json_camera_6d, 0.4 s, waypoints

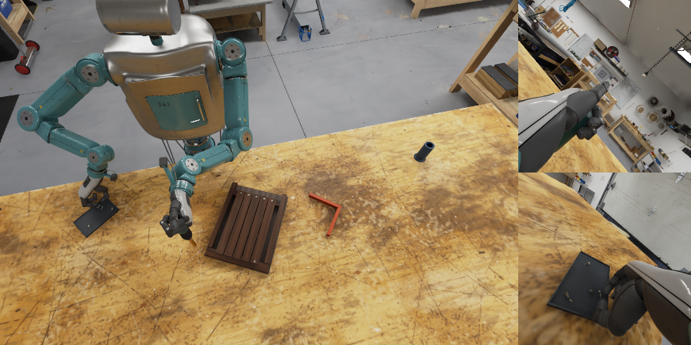R -639 124 1070, 7 66 74, -81 47 -35, 3, tips 17 34 106, 18 60 108, 6 44 74. L -249 156 634, -60 64 -47, -80 -46 39, 0, tips 65 -95 80, 22 -33 67, 5 -29 64. Base. Camera 961, -3 -54 -84
{"right": {"position": [-0.639, 0.124, 1.070], "rotation": [0.582, 0.578, -0.572, -0.810, 0.474, -0.345], "gripper": 0.003, "thumb": [0.017, 0.034, 0.106], "index": [0.018, 0.060, 0.108], "middle": [0.006, 0.044, 0.074]}, "left": {"position": [-0.249, 0.156, 0.634], "rotation": [-0.034, -0.614, -0.788, -0.797, -0.459, 0.393], "gripper": 0.000, "thumb": [0.065, -0.095, 0.080], "index": [0.022, -0.033, 0.067], "middle": [0.005, -0.029, 0.064]}, "base": [0.000, 0.000, 0.000]}

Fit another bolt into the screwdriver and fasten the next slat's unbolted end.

{"right": {"position": [-0.639, 0.127, 1.074], "rotation": [0.576, 0.583, -0.573, -0.815, 0.468, -0.343], "gripper": 0.003, "thumb": [0.017, 0.034, 0.106], "index": [0.018, 0.060, 0.108], "middle": [0.006, 0.043, 0.074]}, "left": {"position": [-0.254, 0.152, 0.631], "rotation": [-0.022, -0.610, -0.792, -0.791, -0.473, 0.387], "gripper": 0.000, "thumb": [0.065, -0.096, 0.080], "index": [0.022, -0.036, 0.062], "middle": [0.005, -0.034, 0.058]}, "base": [0.000, 0.000, 0.000]}
